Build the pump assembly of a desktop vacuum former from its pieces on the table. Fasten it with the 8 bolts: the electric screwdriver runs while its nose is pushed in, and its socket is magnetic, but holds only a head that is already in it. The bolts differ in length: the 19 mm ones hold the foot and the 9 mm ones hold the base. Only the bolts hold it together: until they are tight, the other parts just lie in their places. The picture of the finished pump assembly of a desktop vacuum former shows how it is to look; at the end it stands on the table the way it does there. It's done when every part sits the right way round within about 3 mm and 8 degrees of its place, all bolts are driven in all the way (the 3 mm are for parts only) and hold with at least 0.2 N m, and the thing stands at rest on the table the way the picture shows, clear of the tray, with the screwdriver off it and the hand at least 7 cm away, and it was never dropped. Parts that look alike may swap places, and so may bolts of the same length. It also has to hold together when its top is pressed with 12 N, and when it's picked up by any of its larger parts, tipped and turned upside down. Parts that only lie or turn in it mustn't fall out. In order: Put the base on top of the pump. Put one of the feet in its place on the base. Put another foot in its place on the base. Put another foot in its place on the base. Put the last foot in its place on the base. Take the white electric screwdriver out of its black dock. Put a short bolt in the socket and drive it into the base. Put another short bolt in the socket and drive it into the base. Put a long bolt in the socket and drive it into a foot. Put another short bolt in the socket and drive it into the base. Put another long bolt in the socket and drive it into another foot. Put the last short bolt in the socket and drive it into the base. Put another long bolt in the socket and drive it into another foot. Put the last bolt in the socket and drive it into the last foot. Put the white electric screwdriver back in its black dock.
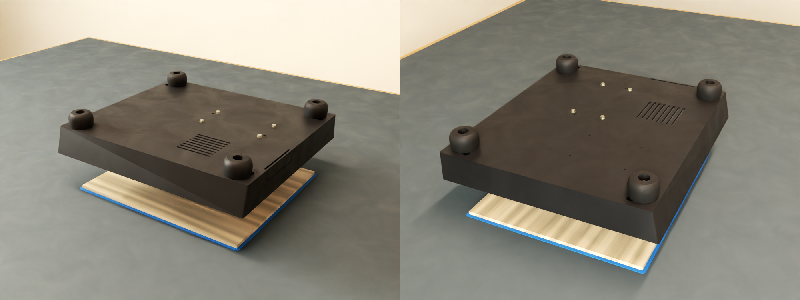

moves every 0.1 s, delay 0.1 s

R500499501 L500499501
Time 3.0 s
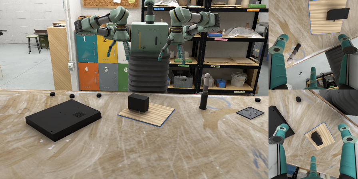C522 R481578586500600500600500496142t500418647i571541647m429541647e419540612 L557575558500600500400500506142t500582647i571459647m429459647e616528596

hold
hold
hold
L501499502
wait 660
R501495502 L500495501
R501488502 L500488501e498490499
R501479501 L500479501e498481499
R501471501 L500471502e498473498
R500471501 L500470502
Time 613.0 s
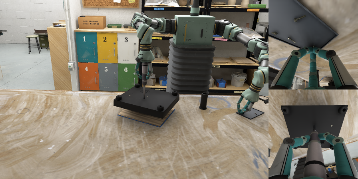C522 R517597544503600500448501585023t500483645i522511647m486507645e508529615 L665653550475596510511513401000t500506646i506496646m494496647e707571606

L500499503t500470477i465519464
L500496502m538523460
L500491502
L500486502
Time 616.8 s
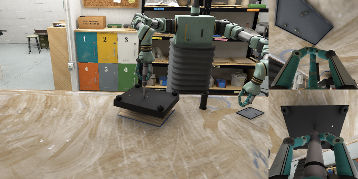C522 R518599544503600499448502586022t500483644i522512646m486507645e508531615 L665642551475596510511513401000t500503645i504498645m495495647e711565606

Rt500527483
R498523502
L498499499500500500500
hold
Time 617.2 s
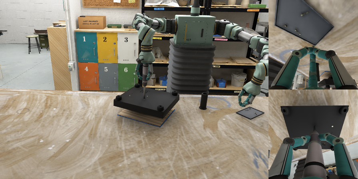C522 R518599544502600499448502586022t500483644i521513646m485507645e509531614 L665642551475596510511513401000t500503645i504498645m495495647e710565605

hold
hold
hold
hold
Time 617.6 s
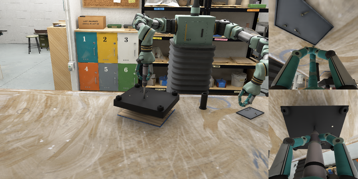C522 R518599544502600499448502586022t500483644i521513646m485507645e509531614 L665642551474596510511513401000t500503645i504498645m495495647e710565605

L499500500
hold
hold
hold
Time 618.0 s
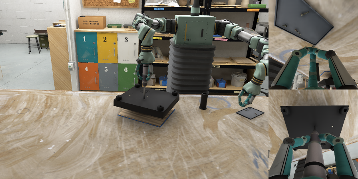C522 R518599544502600499448501586022t500483644i521513646m485507645e510531614 L666642551474596510511513401000t500503645i504498645m495495647e710565606

R497524503
R497527503
hold
R498527503
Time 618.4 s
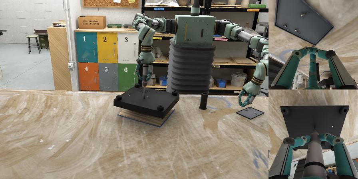C522 R518599544502600499448502586022t500484644i521513646m485507645e509532614 L666642551474596510511513401000t500503645i504498645m495495647e710565606

hold
hold
hold
L498499499
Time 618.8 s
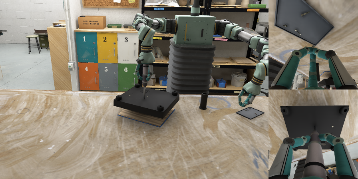C522 R518600544502600499448502586022t500484644i521513646m485507645e510532614 L666642551474596510511513401000t500503645i504498645m495495647e710565605

hold
R497527503
hold
hold
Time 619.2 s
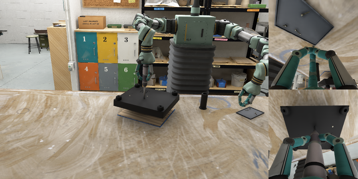C522 R518600544502600499448502586022t500484644i521513646m485507645e510532614 L666642551474596510511513401000t500503645i504498645m495495647e710565605

hold
hold
hold
hold
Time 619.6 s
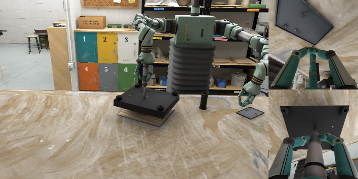C522 R518600544502600499448502586022t500484644i521513646m485507645e510532614 L666642551474596510511513401000t500503645i504498645m495495647e710565605

hold
hold
hold
hold
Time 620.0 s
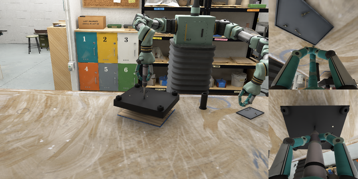C522 R518600544502600499448502585022t500484644i522512646m486507644e510532614 L666642551474596510511513401000t500503645i504498645m495495647e710565605

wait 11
R497524503
R497521503
R497515503
R498508503
R498500503
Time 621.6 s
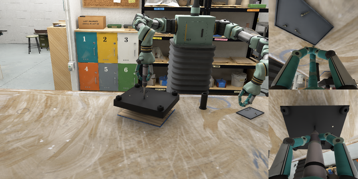C522 R518600544502600499448502585022t500483644i522512646m486507644e509532614 L666642551474596510511513401000t500503645i504498645m495495647e710565605

R499493503
R499484503
R500475503
R501472503t500528482
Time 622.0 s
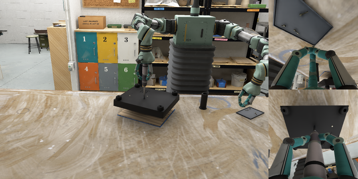C522 R518598544503600501448501585023t500483644i522512647m486506645e509530615 L665642550475596510511513401000t500503645i504498645m495495647e711565606

R502471503
R501480503i460475468
R501489502
hold
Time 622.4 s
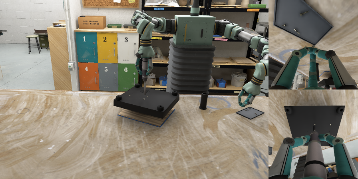C522 R518591544503600500448502585022t500483645i521513647m485505645e509526615 L665642551475596510511513401000t500503645i504498645m495495647e711564606

Rm537484470
hold
hold
hold
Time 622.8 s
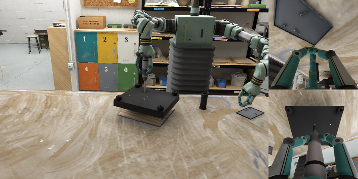C522 R518590544503600500448501585023t500483645i521512647m485506645e509526615 L665642551475596510511513401000t500503645i504498645m495495647e711565606

hold
Ri460475468
hold
hold
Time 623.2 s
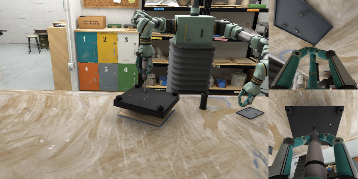C522 R518590544503600500448502585023t500483645i521512647m485506645e509526615 L665642551475596510511513401000t500503645i504498645m495495647e711565606

hold
hold
Ri460474468
hold
Ri460474467
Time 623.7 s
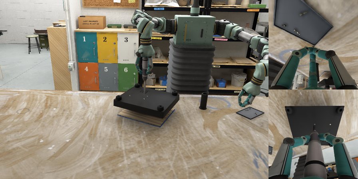C522 R518590544503600500448502585023t500483645i522512647m485506645e509526615 L665642551475596510511513401000t500503645i504498645m495495647e711565606

hold
hold
Ri459475467
hold
hold
hold
hold
hold
Rm536484470
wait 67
R502497503501501499500m535483471 L498498503499502500500
R504497505501502499500 L493496506497506501500
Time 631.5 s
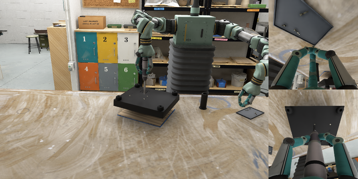C522 R518590544503600500448502585023t500483645i522511647m486507645e509526615 L665642551475596510511513401000t500503645i504498645m495495647e711565606

R509498507503504497500 L485493512494513501500
R514498510504507495500 L476489518491522502500
R521498513507511492500 L465485525488531502500e503490500
R528497516510515490500 L456482531485539502500
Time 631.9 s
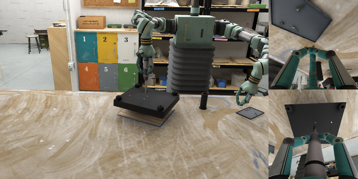C522 R520590545506600503451501587023t500483645i522512647m486506645e509526615 L661641553475596508500508400000t500503645i504498645m495495647e713564607

R533498519513518488500 L450480535483544502500
R537499521515520488500 L447480538482547502500
R538502522517520488500 L446482538482548501500
R540503523518520488500 L446484538481549500500
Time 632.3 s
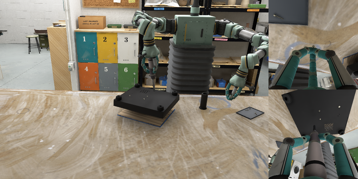C522 R528590549517598511465496593023t500483645i522512647m486506645e510527614 L649636562475597503462493408000t500503645i504498645m495495647e713560606

R540506523519520488500 L446488539481549499500
R541509524520520489500 L446491540481549498500
R541511524521519490500m536484471 L446495540482548497500
R541513523521519490500e506521493 L446498539482548496500
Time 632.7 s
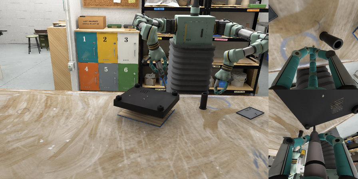C522 R540592556534591524485480597023t500483645i522511647m486506645e510531613 L631632573475597496421477443000t500503645i504498645m495495647e707556602

R540515523522518491500 L447500539482548495500
R541518523523518492500 L447502539482548494500
R539519523523516493500i458476467m535484471 L451502536483544494500e442487484
R538519522521514493500 L456502532485539494500
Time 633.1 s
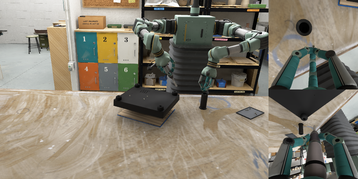C522 R555598564551578537503456590022t500483645i522511647m486506645e511538612 L612631587476596489403476503000t500503645i504498645m495495647e693553597

R533518520517510495500 L466502525488531495500
R527515518511507497500 L476500518492523496500
R520512514506504498500 L487499511495514498500
R514509511 L495500507
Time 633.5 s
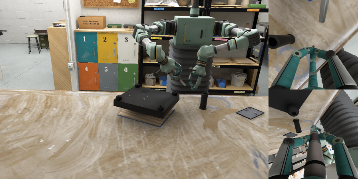C522 R566604570561566544510438578022t500483645i522511647m486506645e511547611 L600632596477596484410485542000t500503645i504498645m495495647e677549593

hold
R505501504 L500499502
hold
hold
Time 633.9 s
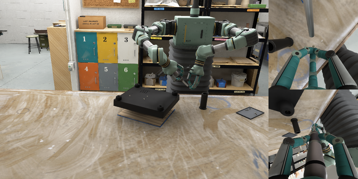C522 R569607573562565545511437576022t500483645i522511647m486506645e511549612 L598633597476596483413487548000t500503645i504498645m495495647e675549593

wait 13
Ri458476466
hold
hold
hold
hold
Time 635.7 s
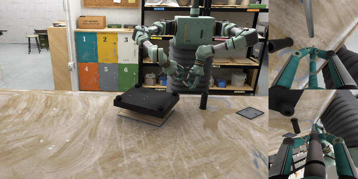C522 R569607573562565544511437577022t500483645i522512647m486506645e510549612 L598633597476596483413487548000t500503645i504498645m495495647e675549593

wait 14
Rm536485472
hold
R502500502501500500500
R504503504i459475466
R507508506502499499500
R509513508503499498500
R510513508503499498500i458476466
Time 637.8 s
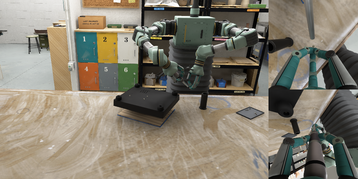C522 R570609574562563546510435576022t500483645i522511647m486507645e511550612 L598633597476596483413487548000t500503645i504498645m495495647e675549593

R509510508m535484472
R507505506
hold
R503499503 L501498502
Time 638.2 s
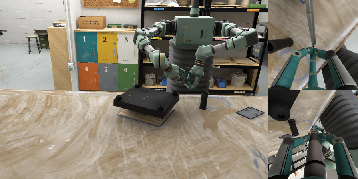C522 R573613575563561548509434574022t500483645i522511647m486507645e512553611 L598633597476596483413487548000t500503645i504498645m495495647e675549593

hold
L501498501
hold
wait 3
Ri457477466
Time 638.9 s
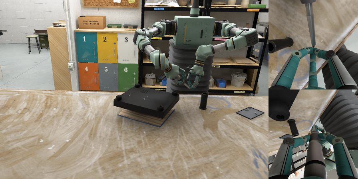C522 R573613576563561548509433574022t500483645i522511647m486507645e512554611 L598632597476596483413487548000t500503645i504498645m495495647e675549593

hold
hold
Ri458476466
hold
hold
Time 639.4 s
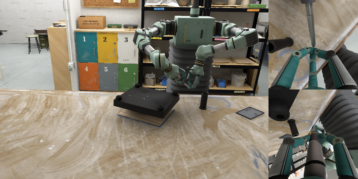C522 R573613576563561548509433574022t500483645i522512647m486506645e512554611 L598632597476596483413487548000t500503645i504498645m495495647e675549593

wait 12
R503499502
R503499503
R504499503
hold
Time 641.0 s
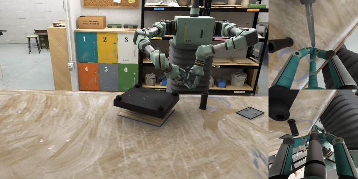C522 R574613576563561548509433574022t500483645i522511647m486506645e512554611 L598632597476596483413487548000t500503645i504498645m495495647e675549593

R502499502
hold
hold
R502498502
